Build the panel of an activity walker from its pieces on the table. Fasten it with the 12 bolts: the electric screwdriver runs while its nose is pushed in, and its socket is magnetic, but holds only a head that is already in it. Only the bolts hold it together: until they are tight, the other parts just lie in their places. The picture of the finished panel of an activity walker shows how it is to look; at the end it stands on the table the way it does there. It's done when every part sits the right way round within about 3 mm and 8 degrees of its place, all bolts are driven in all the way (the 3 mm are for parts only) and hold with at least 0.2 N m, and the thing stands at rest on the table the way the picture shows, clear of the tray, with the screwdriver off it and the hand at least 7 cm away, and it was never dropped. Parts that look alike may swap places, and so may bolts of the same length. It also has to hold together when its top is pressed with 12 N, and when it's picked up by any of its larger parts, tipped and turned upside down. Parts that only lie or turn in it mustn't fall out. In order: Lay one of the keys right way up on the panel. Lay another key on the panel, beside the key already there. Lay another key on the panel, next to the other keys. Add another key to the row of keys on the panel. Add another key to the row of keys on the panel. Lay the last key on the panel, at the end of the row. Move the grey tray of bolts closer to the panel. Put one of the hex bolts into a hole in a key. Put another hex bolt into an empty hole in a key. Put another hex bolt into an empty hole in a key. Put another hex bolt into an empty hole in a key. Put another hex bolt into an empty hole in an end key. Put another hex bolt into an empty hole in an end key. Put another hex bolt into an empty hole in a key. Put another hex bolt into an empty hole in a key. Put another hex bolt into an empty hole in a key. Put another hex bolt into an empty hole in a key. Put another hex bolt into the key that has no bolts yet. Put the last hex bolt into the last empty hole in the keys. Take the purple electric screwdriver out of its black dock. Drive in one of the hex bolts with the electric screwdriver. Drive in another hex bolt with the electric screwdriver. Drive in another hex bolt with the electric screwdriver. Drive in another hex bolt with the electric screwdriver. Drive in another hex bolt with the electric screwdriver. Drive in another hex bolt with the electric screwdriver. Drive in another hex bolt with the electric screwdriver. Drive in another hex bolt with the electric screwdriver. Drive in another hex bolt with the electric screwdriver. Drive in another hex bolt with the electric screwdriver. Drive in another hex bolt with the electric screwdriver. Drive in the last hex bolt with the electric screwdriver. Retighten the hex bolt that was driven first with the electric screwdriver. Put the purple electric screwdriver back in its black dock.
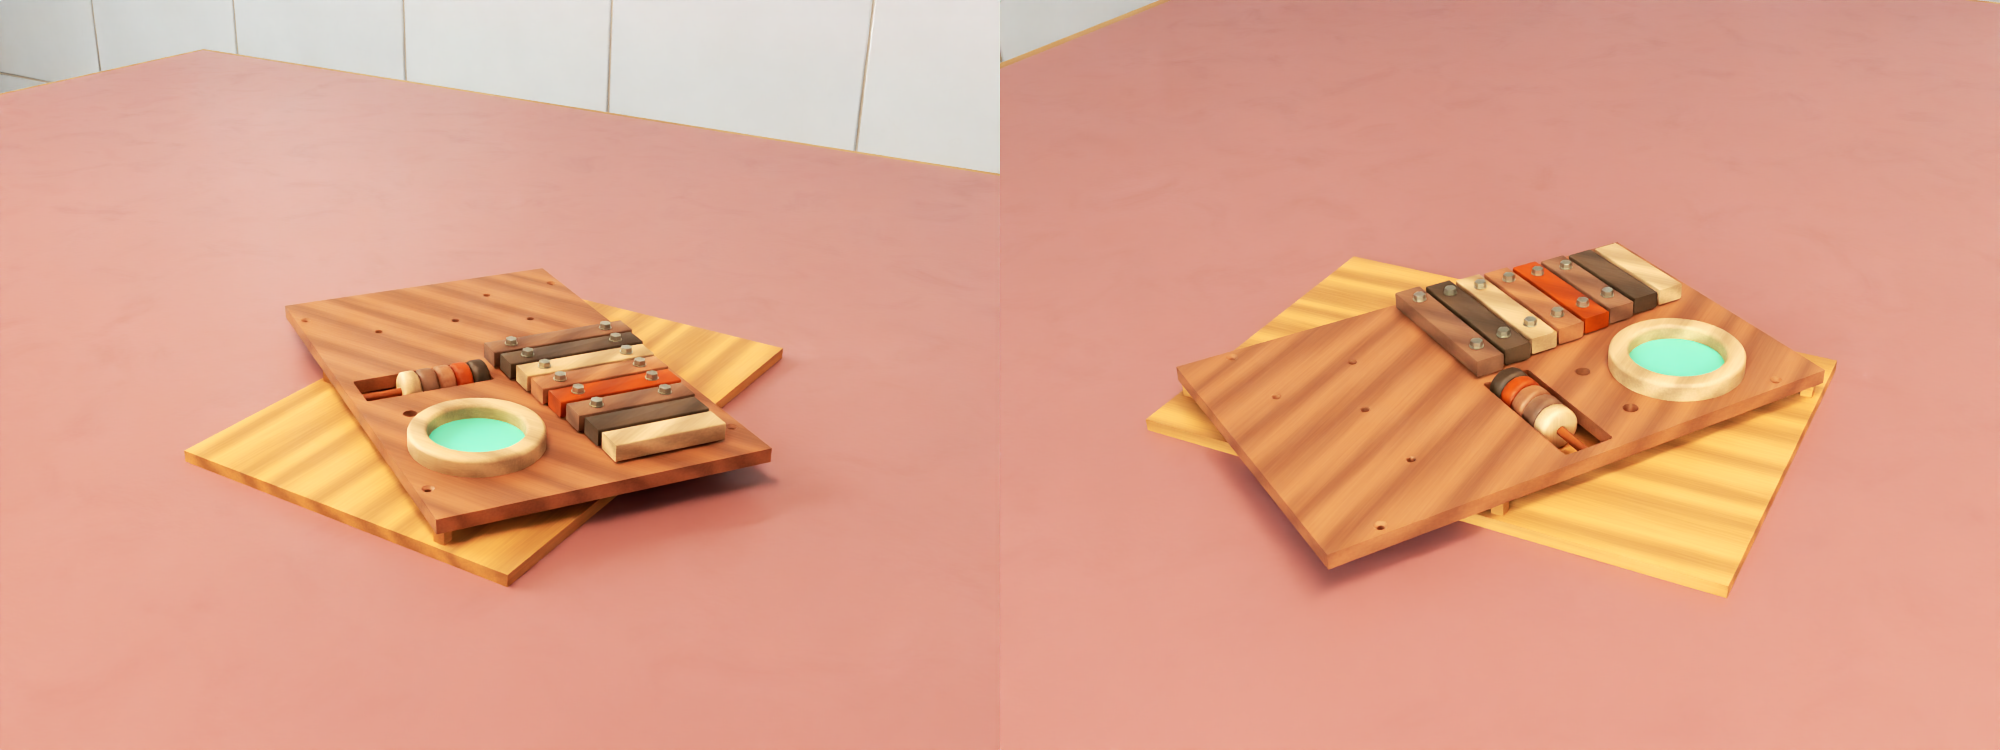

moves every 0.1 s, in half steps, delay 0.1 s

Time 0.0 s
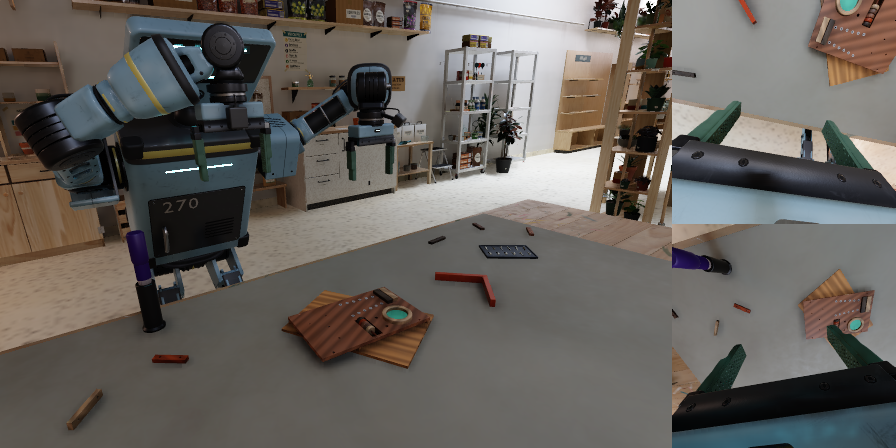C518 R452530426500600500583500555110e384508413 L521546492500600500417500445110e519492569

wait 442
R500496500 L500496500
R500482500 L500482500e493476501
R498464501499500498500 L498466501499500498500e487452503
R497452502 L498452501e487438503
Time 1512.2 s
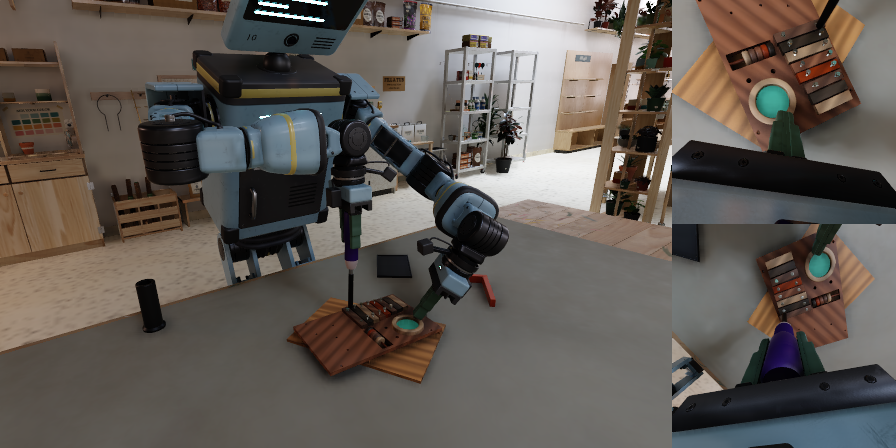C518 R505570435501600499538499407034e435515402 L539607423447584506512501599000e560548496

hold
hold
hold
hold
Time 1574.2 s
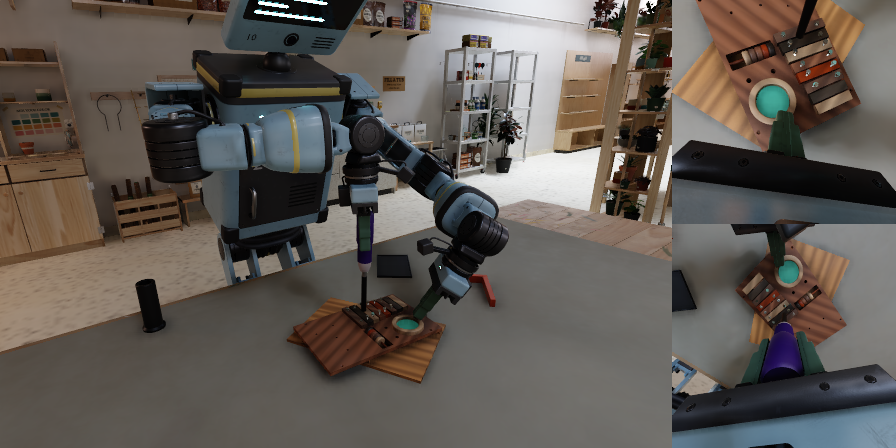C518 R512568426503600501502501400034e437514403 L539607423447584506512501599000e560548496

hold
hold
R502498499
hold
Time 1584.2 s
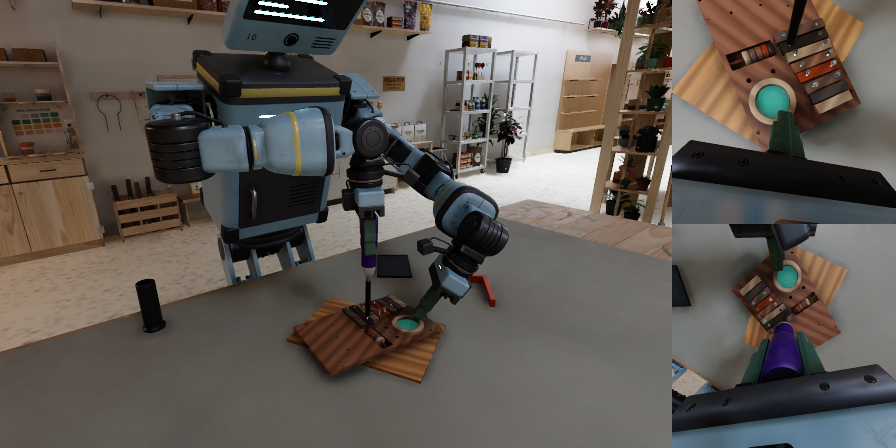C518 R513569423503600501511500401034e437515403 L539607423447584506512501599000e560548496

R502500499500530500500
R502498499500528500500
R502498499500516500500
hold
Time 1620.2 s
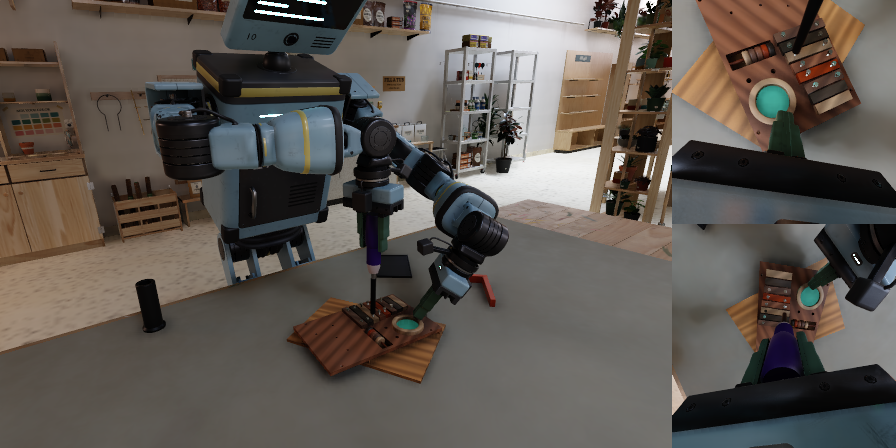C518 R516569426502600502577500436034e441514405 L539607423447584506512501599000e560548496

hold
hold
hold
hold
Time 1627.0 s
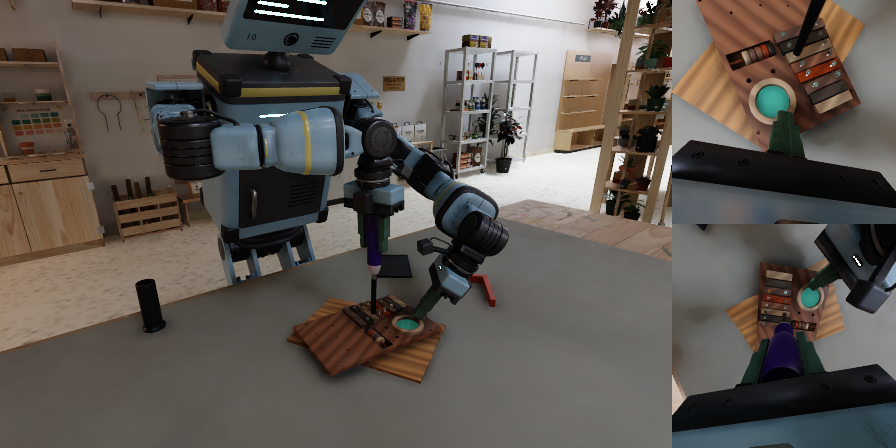C518 R517570426501600502577500436034e441514405 L539607423447584506512501599000e560548496

hold
hold
hold
hold
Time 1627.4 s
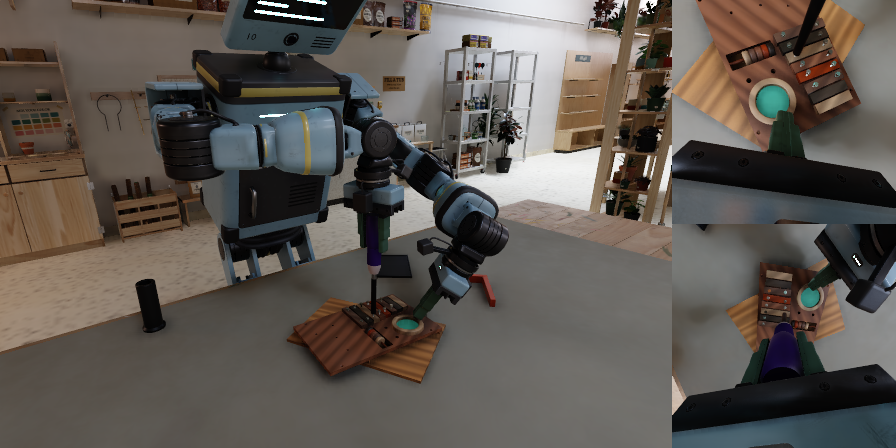C518 R517570426502600502577500436034e441514405 L539607423447584506512501599000e560548496

hold
hold
hold
hold
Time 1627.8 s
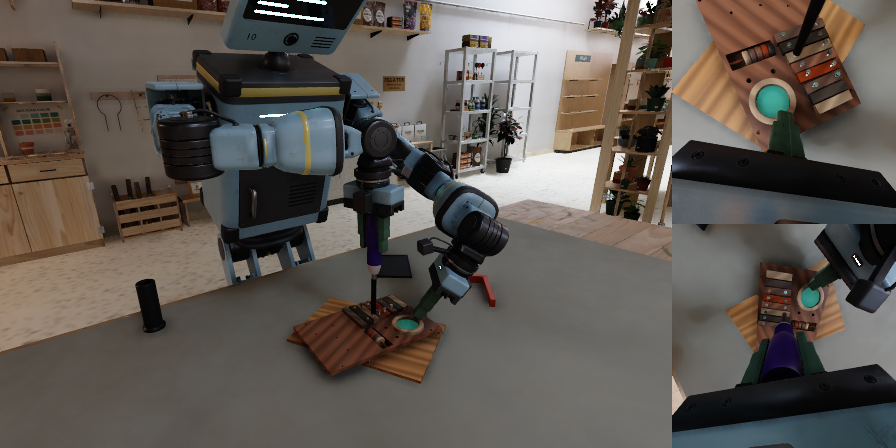C518 R517570426502600502577500436034e441514405 L539607423447584506512501599000e560548496

hold
hold
hold
hold
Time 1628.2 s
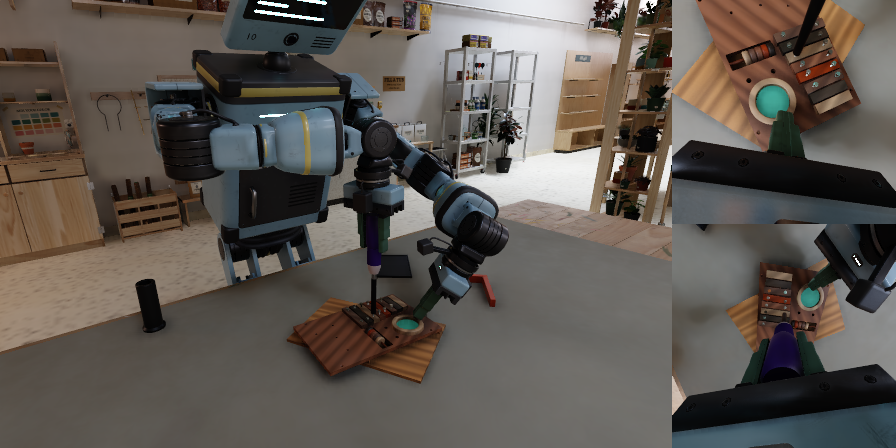C518 R517570426502600502577500436034e441514405 L539607423447584506512501599000e560548496

hold
hold
hold
hold
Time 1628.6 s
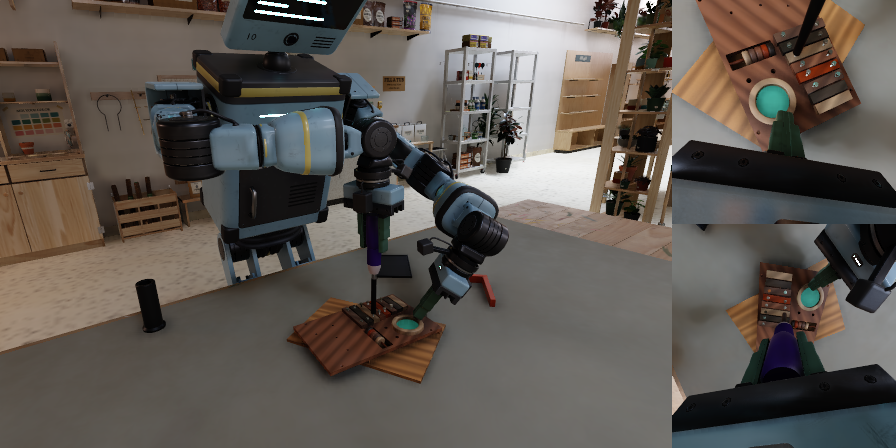C518 R517570426502600502577500436034e441514405 L539607423447584506512501599000e560548496

hold
hold
hold
hold
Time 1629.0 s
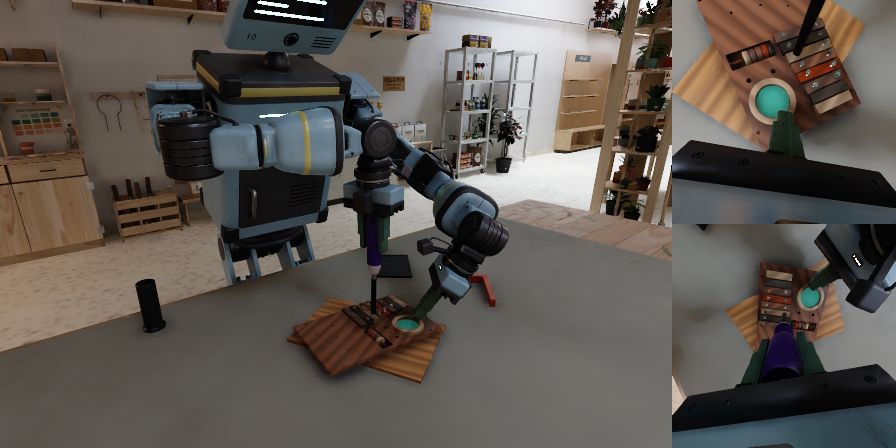C518 R517570426502600502577500436034e441514405 L539607423447584506512501599000e560548496

hold
hold
hold
hold
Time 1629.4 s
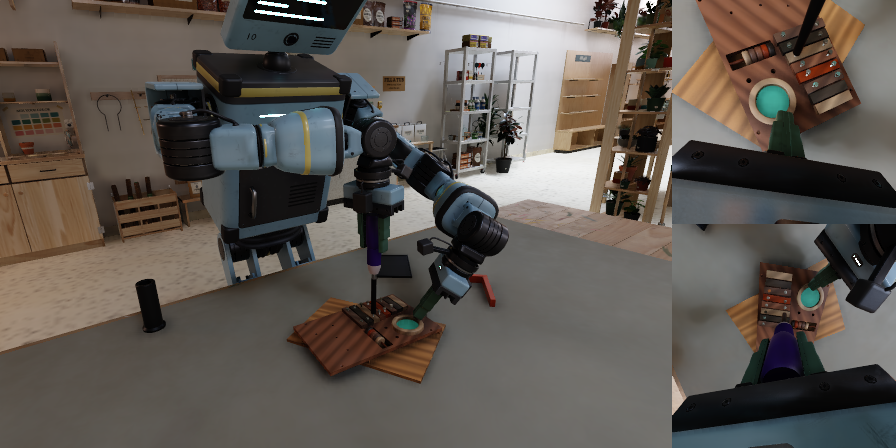C518 R517570426502600502577500436034e441514405 L539607423447584506512501599000e560548496

hold
hold
hold
hold
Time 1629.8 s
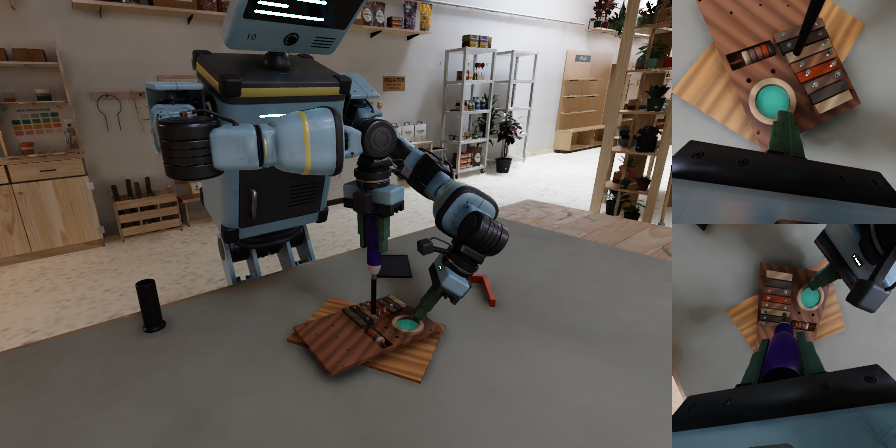C518 R517570426502600502577500436034e441514405 L539607423447584506512501599000e560548496

hold
hold
hold
hold
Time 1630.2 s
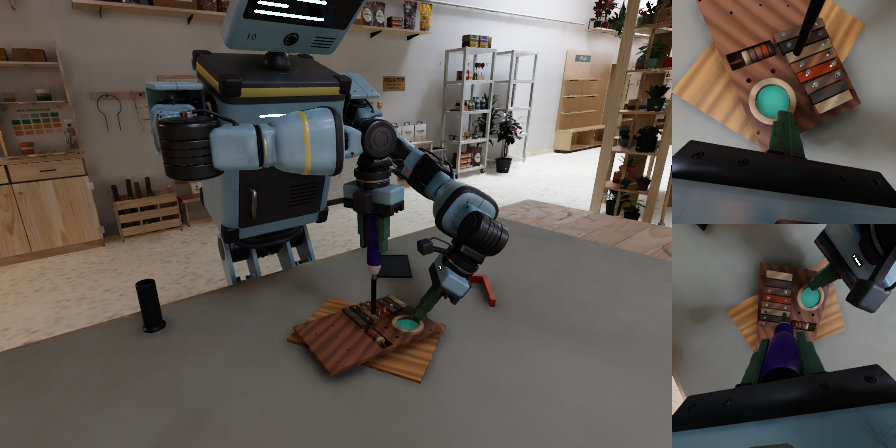C518 R517570426502600502577500436034e441514405 L539607423447584506512501599000e560548496

hold
hold
hold
hold
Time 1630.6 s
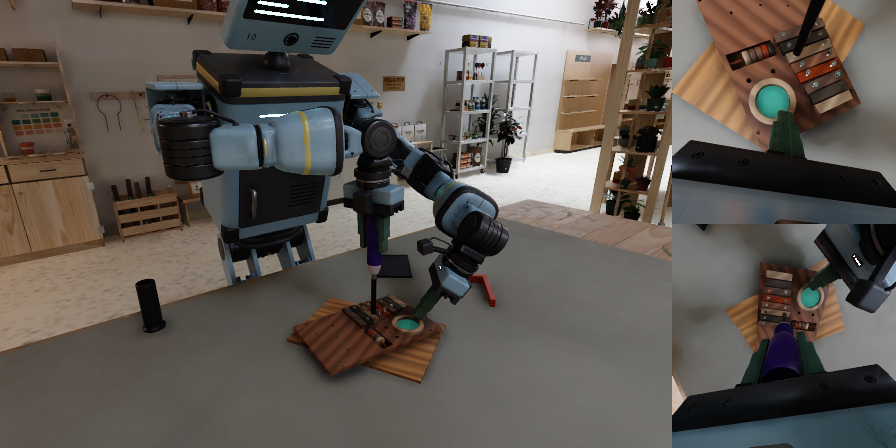C518 R517570426502600502577500436034e441514405 L539607423447584506512501599000e560548496

hold
hold
hold
hold
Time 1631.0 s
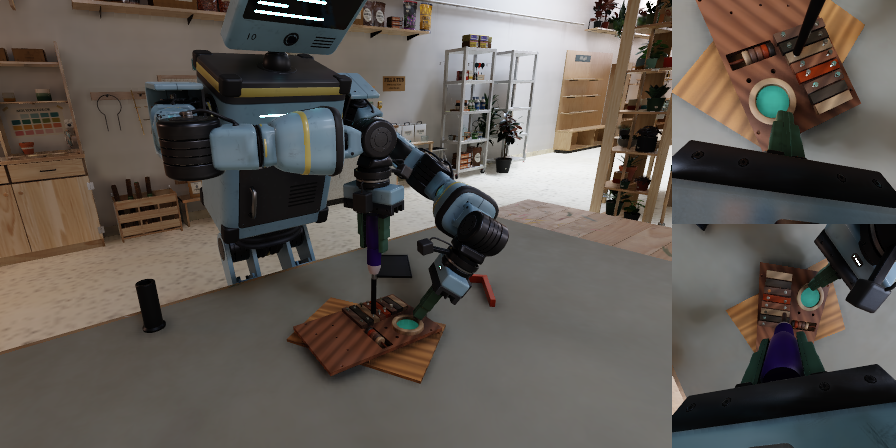C518 R517570426502600502577500436034e441514405 L539607423447584506512501599000e560548496

hold
hold
hold
hold
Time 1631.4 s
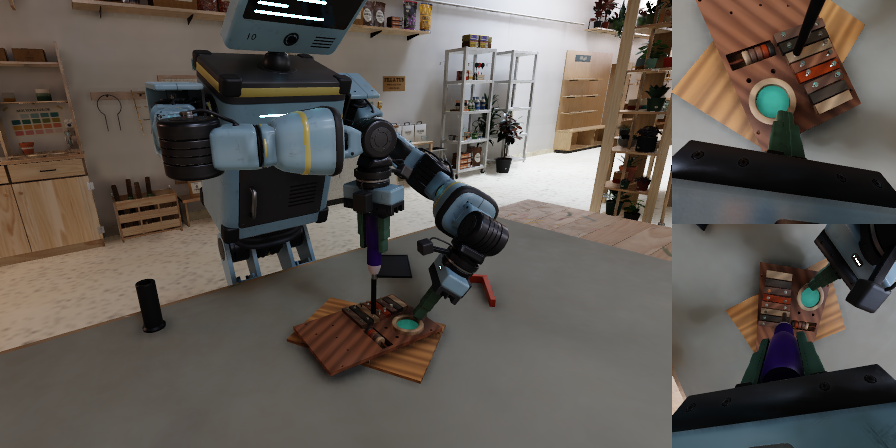C518 R517570426502600502577500436034e441514405 L539607423447584506512501599000e560548496

hold
hold
hold
hold
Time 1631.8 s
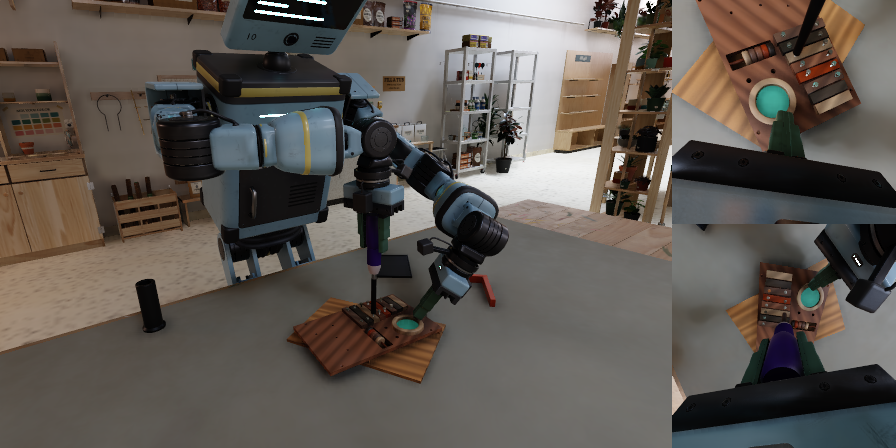C518 R517570426502600502577500436034e441514405 L539607423447584506512501599000e560548496

hold
hold
hold
hold
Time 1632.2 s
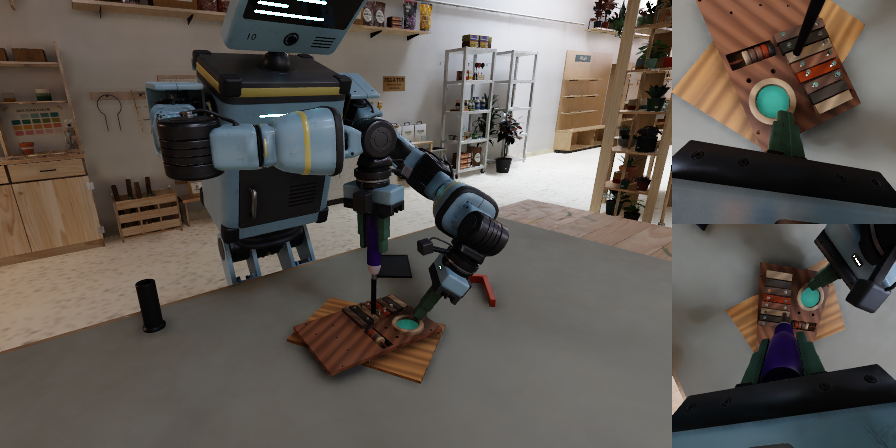C518 R517570426502600502577500436034e441514405 L539607423447584506512501599000e560548496

hold
hold
hold
hold
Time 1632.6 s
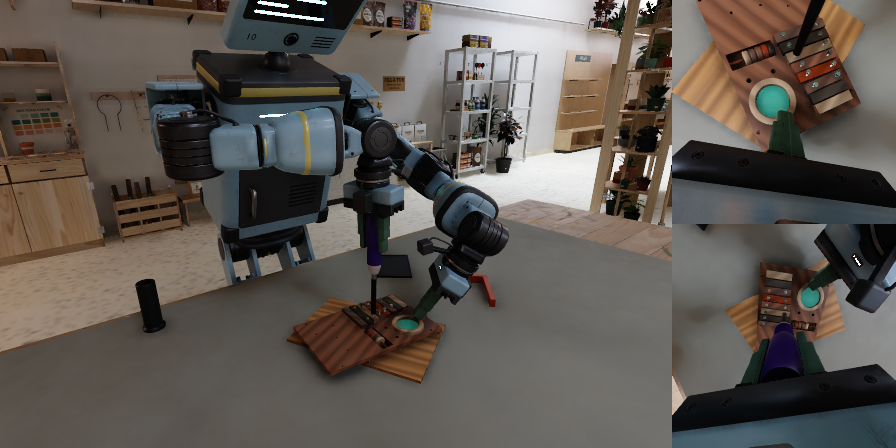C518 R517570426502600502577500436034e441514405 L539607423447584506512501599000e560548496

hold
hold
hold
hold
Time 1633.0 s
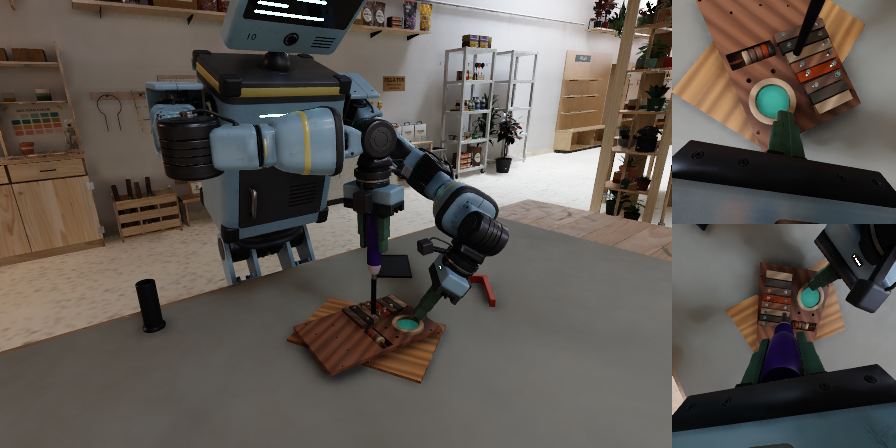C518 R517570426502600502577500436034e441514405 L539607423447584506512501599000e560548496

hold
hold
hold
hold
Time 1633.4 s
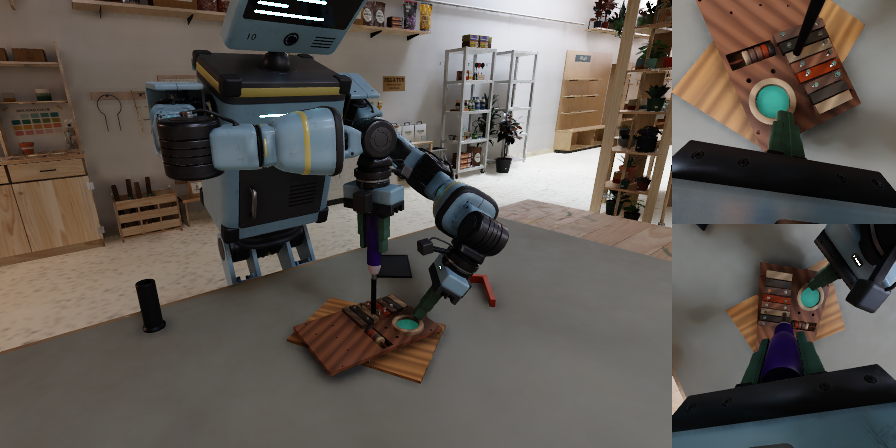C518 R517570426502600502577500436034e441514405 L539607423447584506512501599000e560548496

hold
hold
hold
hold
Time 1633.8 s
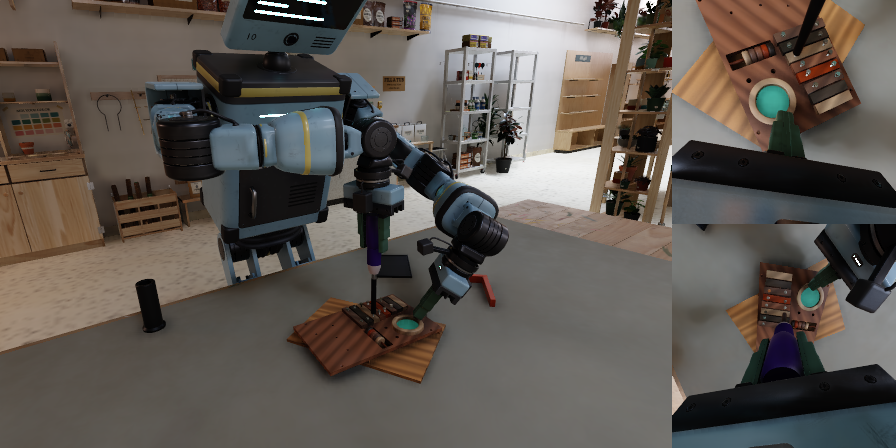C518 R517570426502600502577500436034e441514405 L539607423447584506512501599000e560548496

hold
hold
hold
hold
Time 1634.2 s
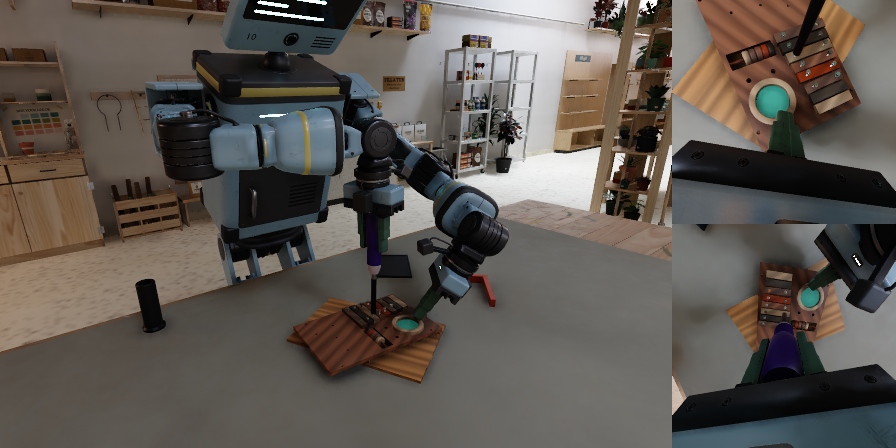C518 R517570426502600502577500436034e441514405 L539607423447584506512501599000e560548496

hold
hold
hold
hold
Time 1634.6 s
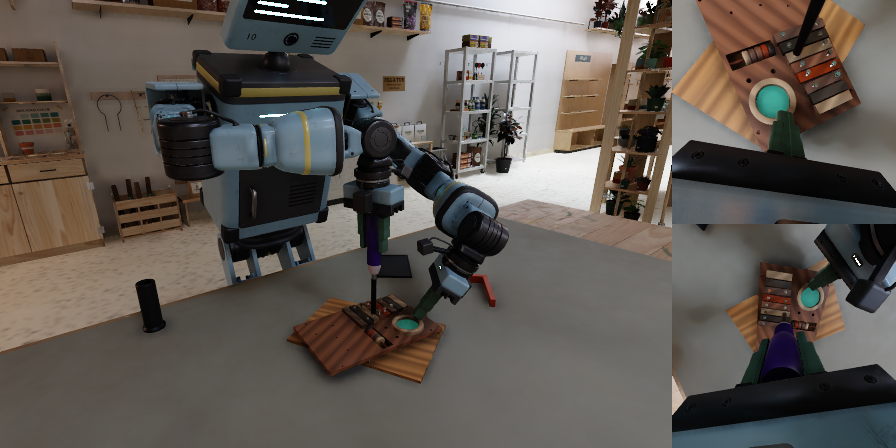C518 R517570426502600502577500436034e441514405 L539607423447584506512501599000e560548496

hold
hold
hold
hold
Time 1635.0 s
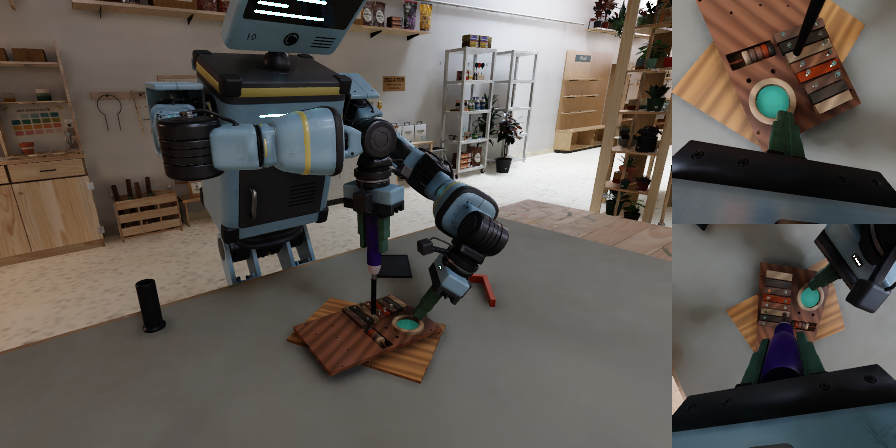C518 R517570426502600502577500436034e441514405 L539607423447584506512501599000e560548496

R500502500
hold
R502504499
R500508497
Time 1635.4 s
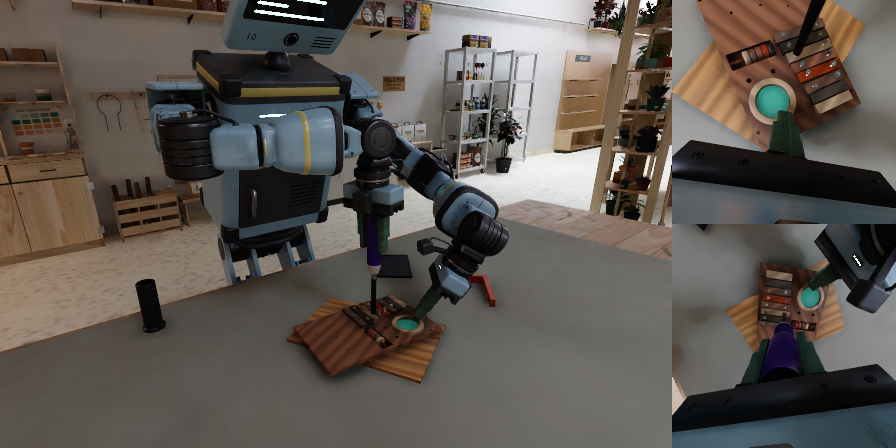C518 R516570426502600502577500436034e441514405 L539607423447584506512501599000e560548496

R500510497
R502510499
hold
hold
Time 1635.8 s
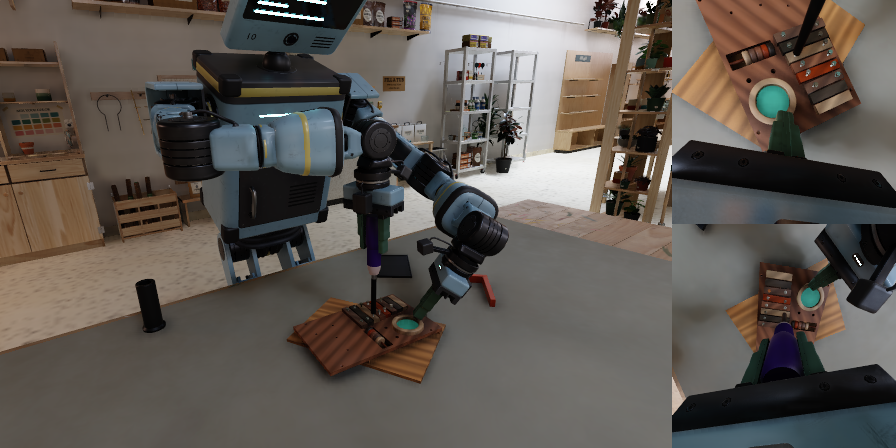C518 R517570426502600502577500436034e441514405 L539607423447585506512501599000e560548496

hold
hold
hold
hold
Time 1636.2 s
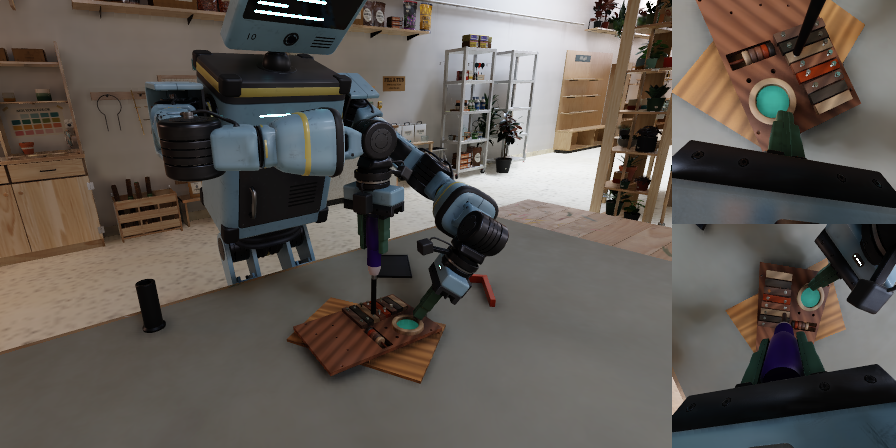C518 R517570426502600502577500436034e441514405 L539607423447585506512501599000e560548496

R502508499
hold
hold
hold
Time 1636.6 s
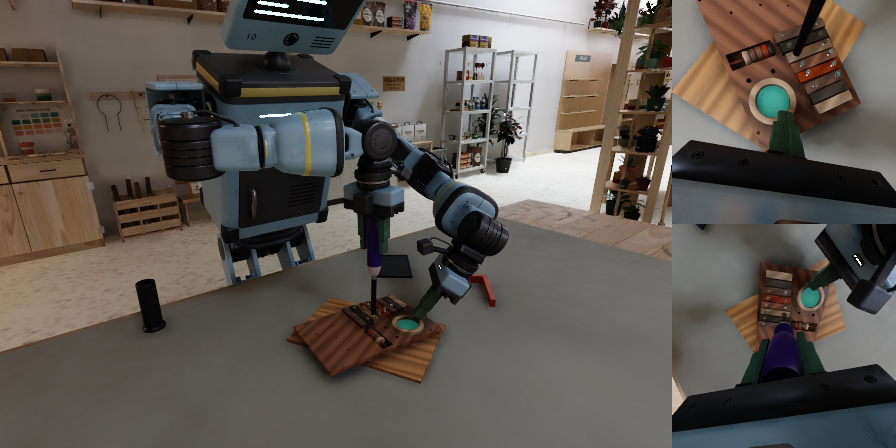C518 R517570426501600502577500436034e441514405 L539607423447585506512501599000e560548496

hold
R502508499
hold
hold
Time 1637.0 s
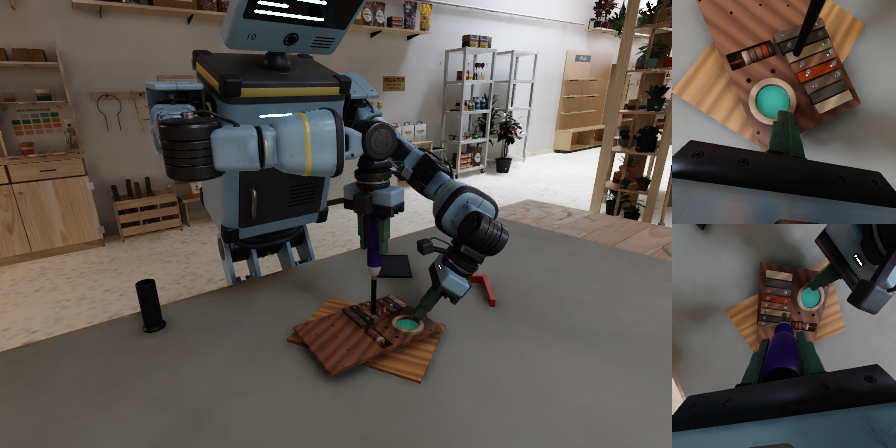C518 R517570426501600502577500436034e442514405 L539607423447585506512501599000e560548496

R500508500
hold
hold
hold
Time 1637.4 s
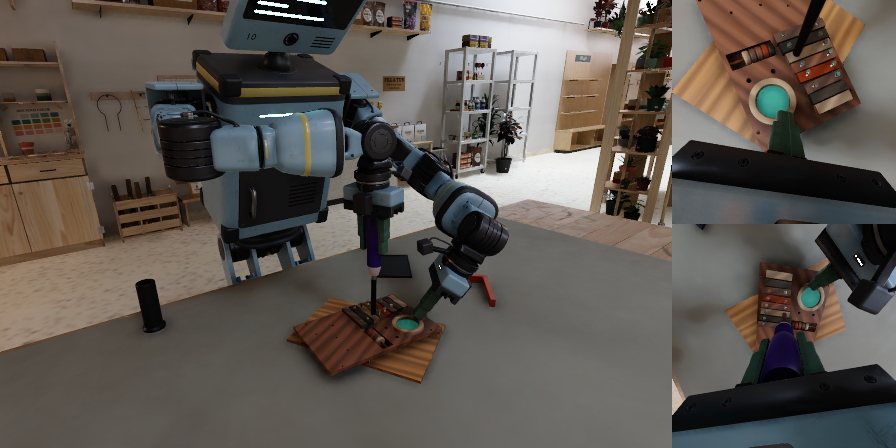C518 R516571426502600502577500436034e441514405 L539607423447585506512501599000e560548496

R500508497
hold
hold
R502508499
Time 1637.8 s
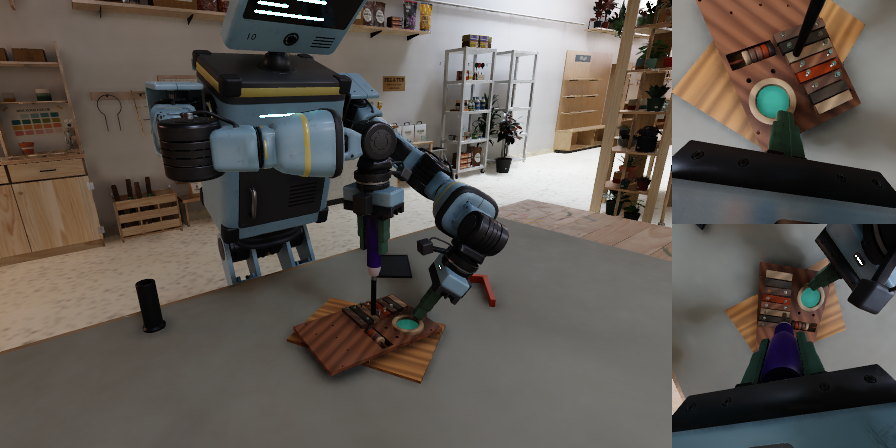C518 R516571426502600502577500436034e441515405 L539607423447585506512501599000e560548496

hold
hold
hold
hold
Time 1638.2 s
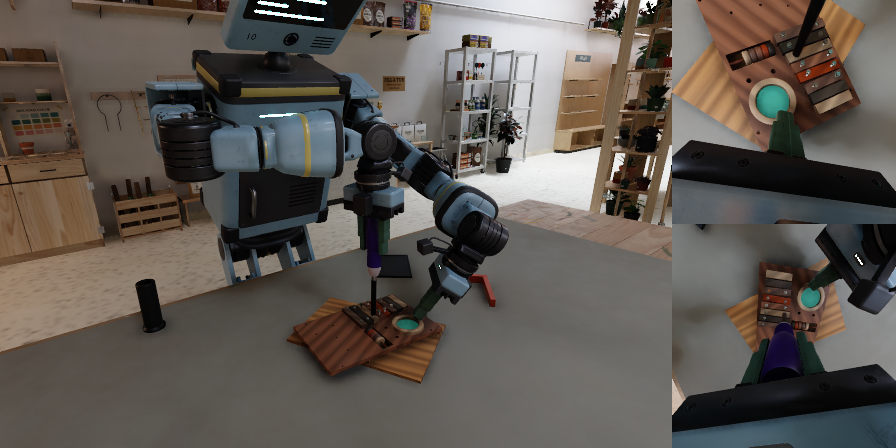C518 R517571426502600502577500436034e441515405 L539607423447585506512501599000e560548496

hold
R502508499
hold
hold
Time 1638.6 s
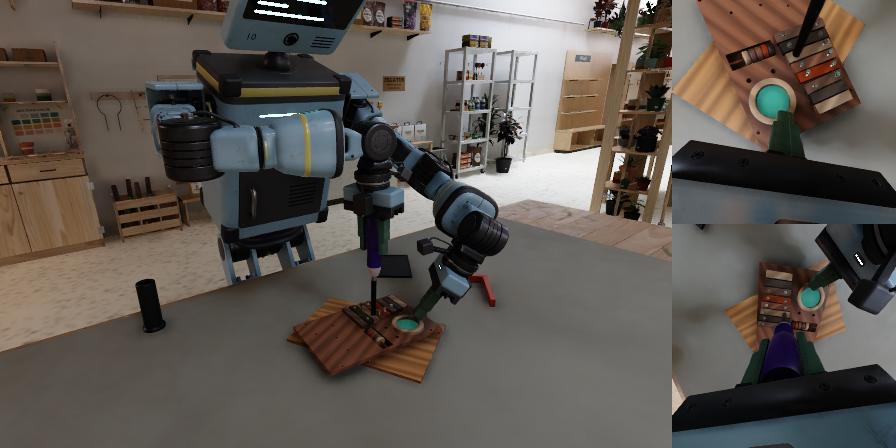C518 R517571426501600502577500436034e441515405 L539607423447585506512501599000e560548496

R502508499
hold
hold
R500508500
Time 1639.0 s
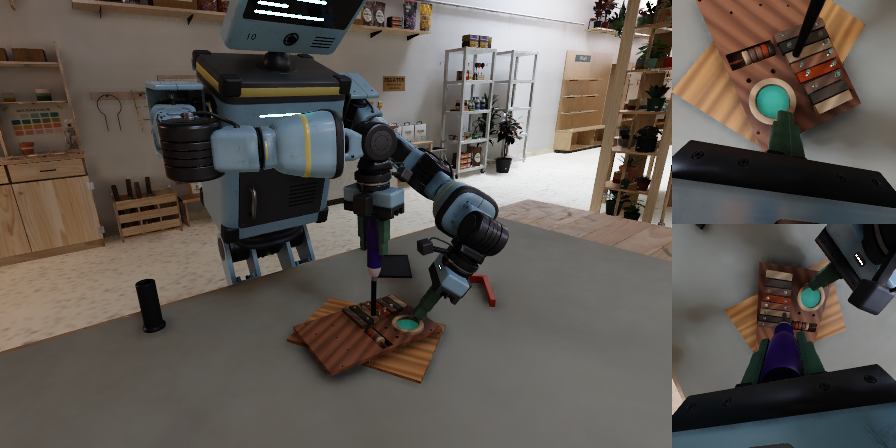C518 R517571426501600502577500436034e441515405 L539607423447585506512501599000e560548496

hold
R502508499
hold
R502508499
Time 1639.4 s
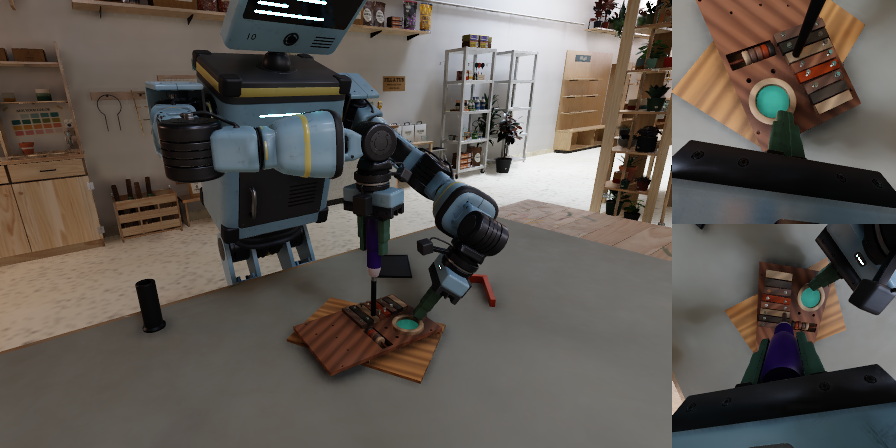C518 R517571426501600502577500436034e441515405 L539607423447585506512501599000e560548496

hold
hold
R502508499
hold
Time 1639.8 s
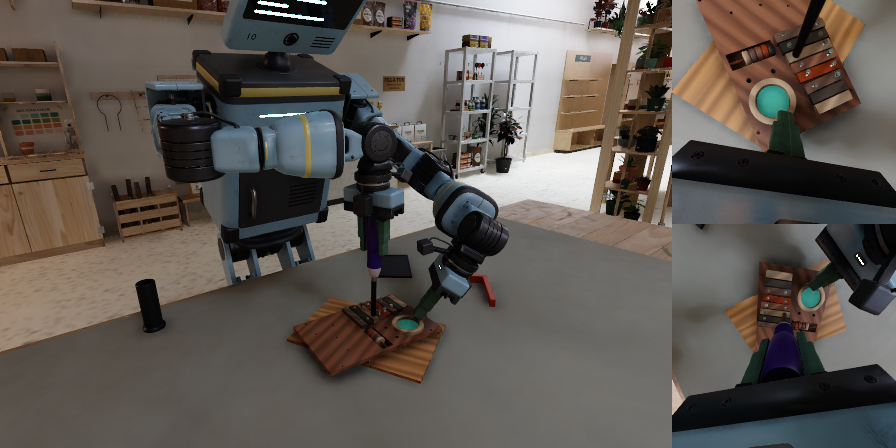C518 R517571426501600502577500436034e441515405 L539607423447585506512501599000e560548496

hold
R502508499
hold
hold
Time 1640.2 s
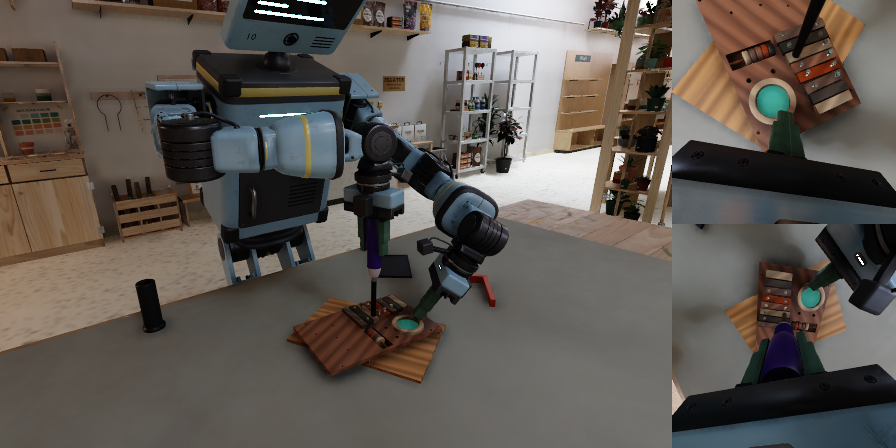C518 R517571426501600502577500436034e441515405 L539607423447585506512501599000e560548496

R502508499
hold
hold
R500510500
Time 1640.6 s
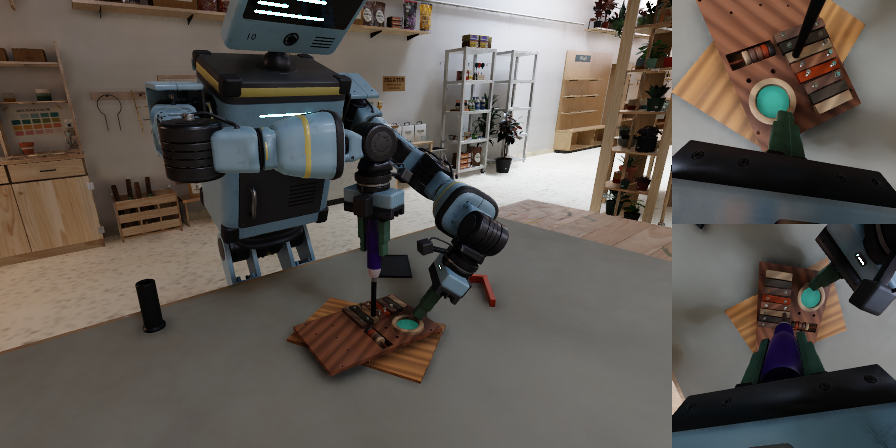C518 R517571426501600502577500436034e441515405 L539607423447585506512501599000e560548496

hold
hold
hold
hold
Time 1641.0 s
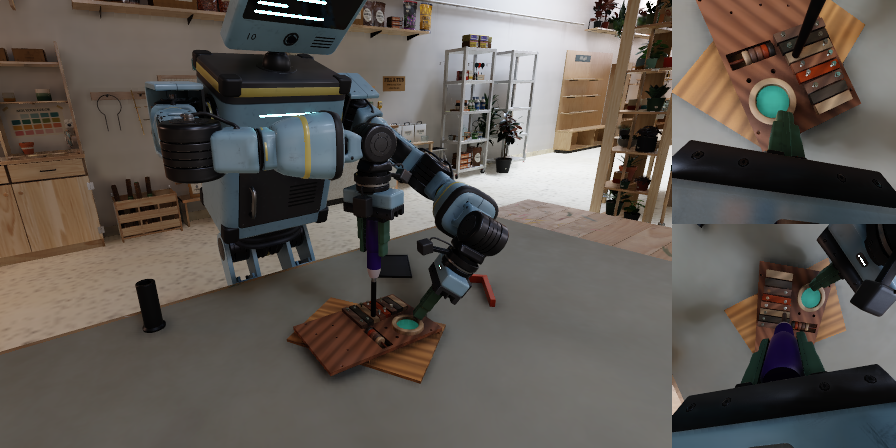C518 R516572426502600502577500436034e441515405 L539607423447585506512501599000e560548496

hold
hold
hold
R500506497
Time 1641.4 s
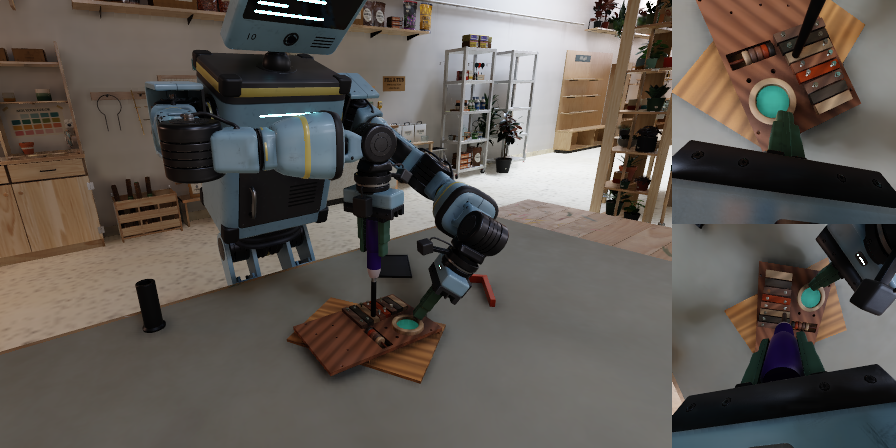C518 R516572426502600502577500436034e441515405 L539607423447585506512501599000e560548496

R502502499
R502500499
R502500499
R502500499
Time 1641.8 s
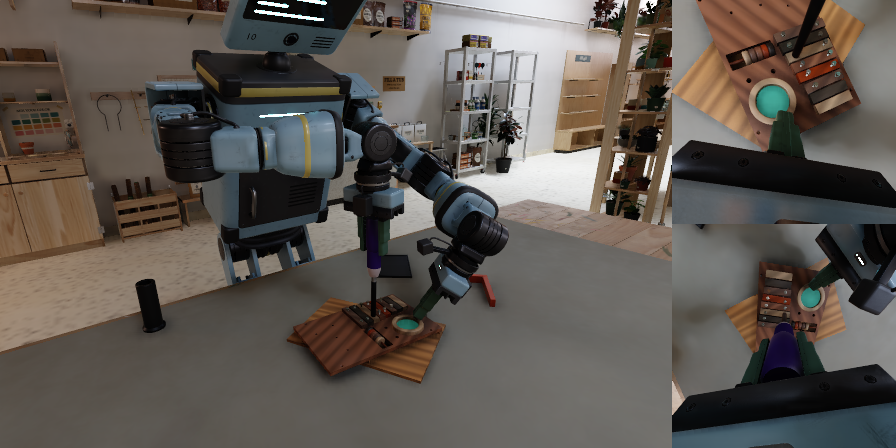C518 R517571426501600502577500436034e441515405 L539607423447584506512501599000e560548496

hold
hold
hold
hold
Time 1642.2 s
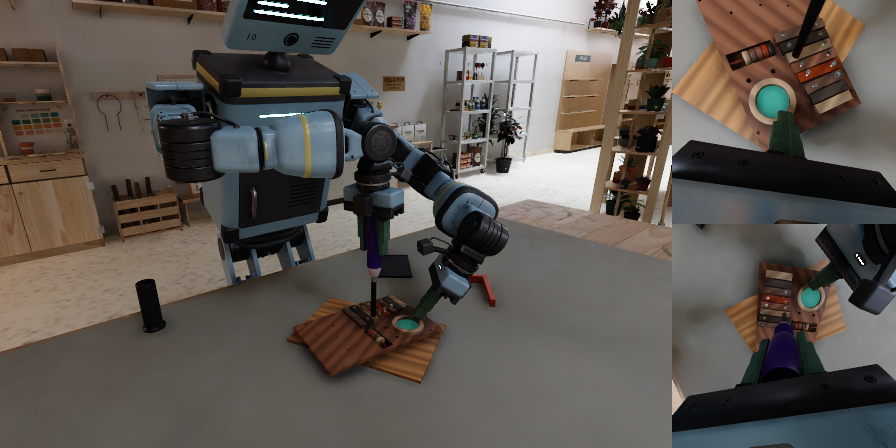C518 R517571426501600502577500436034e441515405 L539607423447584506512501599000e560548496

hold
hold
hold
hold
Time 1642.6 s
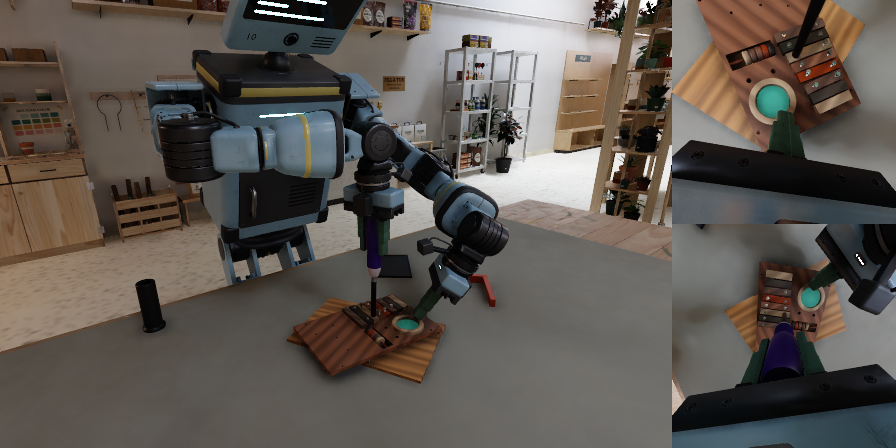C518 R517571426501600502577500436034e441515405 L539607423447584506512501599000e560548496

hold
hold
hold
hold
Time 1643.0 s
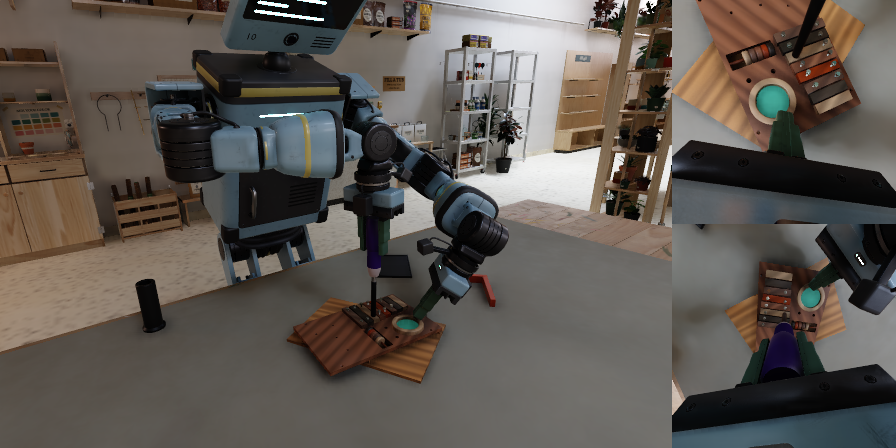C518 R517571426501600502577500436034e441515405 L539607423447584506512501599000e560548496

hold
hold
hold
hold
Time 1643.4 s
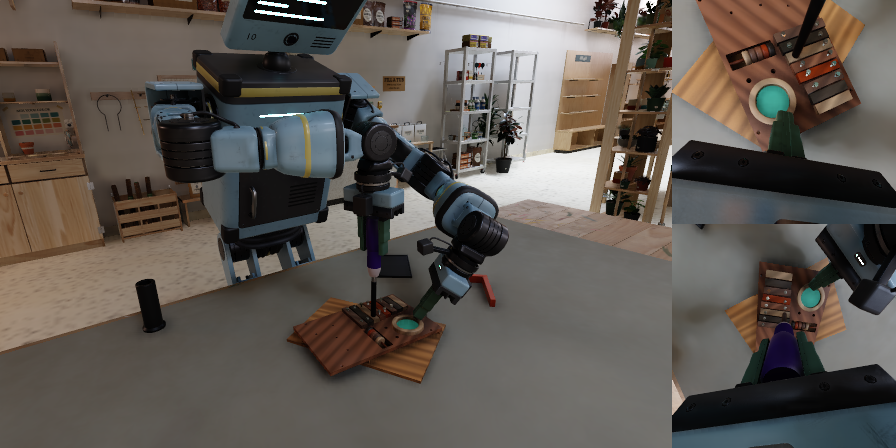C518 R517571426501600502577500436034e441515405 L539607423447584506512501599000e560548496

hold
hold
hold
hold
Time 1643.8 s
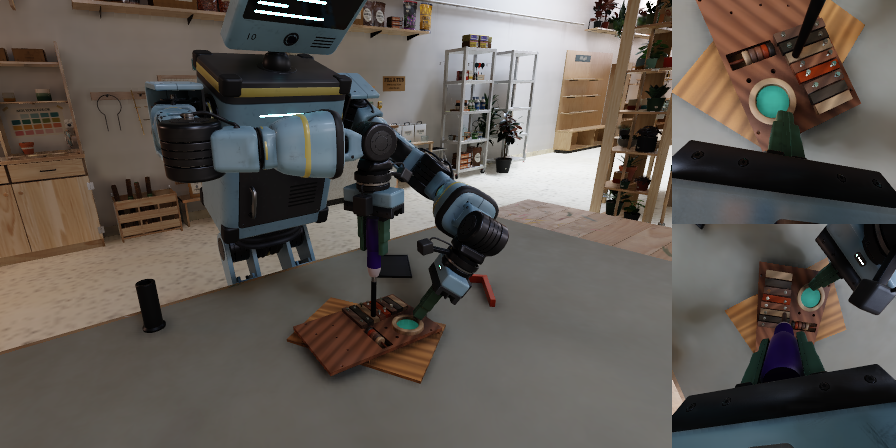C518 R517571426501600502577500436034e441515405 L539607423447584506512501599000e560548496

hold
hold
hold
hold
